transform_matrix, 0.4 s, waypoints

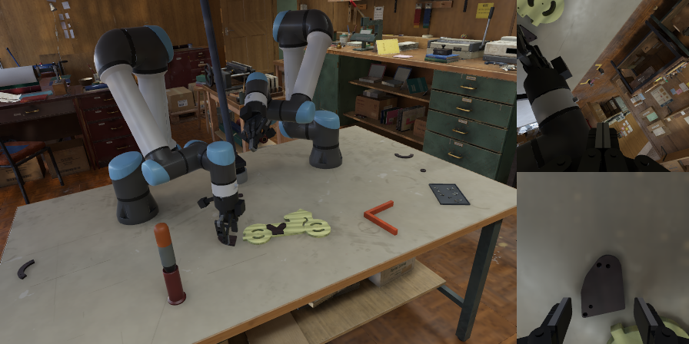R 397 -176 795, 0 -1 -100, -71 70 0, 61. L 357 -56 1055, 75 -43 -49, 65 57 50, 0. Camera 1285 -443 1445, -83 35 -44, 42 90 -7
right matrix: -0.703 -0.711 -0.003 0.397 -0.711 0.703 -0.005 -0.176 0.006 -0.002 -1.000 0.795; gripper: 0.061
left matrix: -0.064 0.654 0.754 0.357 0.699 0.568 -0.434 -0.056 -0.712 0.499 -0.493 1.055; gripper: 0.000

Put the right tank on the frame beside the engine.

right matrix: -0.703 -0.711 0.005 0.398 -0.711 0.703 0.002 -0.175 -0.005 -0.003 -1.000 0.785
left matrix: -0.063 0.654 0.754 0.357 0.699 0.568 -0.434 -0.056 -0.712 0.499 -0.493 1.055
